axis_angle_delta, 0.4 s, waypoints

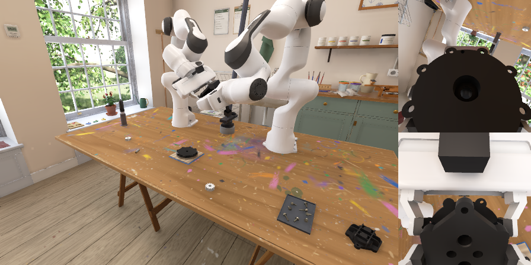R 401 69 1097, -1 77 -64, 87 -31 -39, 73. L 410 101 1095, -43 -88 -21, 86 -32 -40, 80. Camera 1137 532 1252, -77 -52 -37, -56 83 0

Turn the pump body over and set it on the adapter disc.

right position: 0.2 -1.3 -0.7; rotation: -0.60 0.56 -0.57 5.0; gripper: 6.4
left position: 3.6 7.8 1.3; rotation: 0.92 0.06 0.40 8.6
